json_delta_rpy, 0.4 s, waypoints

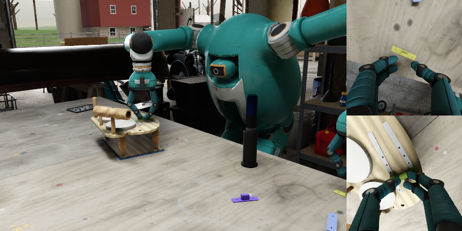R 554 29 112, 1 0 -100, -82 57 -1, 7, tips 0 -15 145, 12 13 147, -12 4 145. L 375 624 60, 0 0 -100, 30 -95 0, 28, tips 0 23 145, 12 -22 147, -12 -22 147. Base. Camera 1090 890 383, -59 -77 -26, -79 61 -3

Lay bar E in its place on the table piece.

{"right": {"position": {"x": 0.1, "y": 0.0, "z": -3.4}, "grip": 0.02, "thumb": {"thumb_x": 0.0, "thumb_y": 2.0, "thumb_z": -0.7}, "index": {"index_x": 0.0, "index_y": -3.0, "index_z": -1.0}, "middle": {"middle_x": 0.0, "middle_y": 0.7, "middle_z": -0.1}}, "left": {"position": {"x": -0.1, "y": 0.1, "z": -0.3}, "thumb": {"thumb_x": 0.0, "thumb_y": 0.3, "thumb_z": -0.1}, "index": {"index_x": 0.0, "index_y": -0.2, "index_z": -0.5}, "middle": {"middle_x": 0.0, "middle_y": -0.2, "middle_z": -0.5}}}
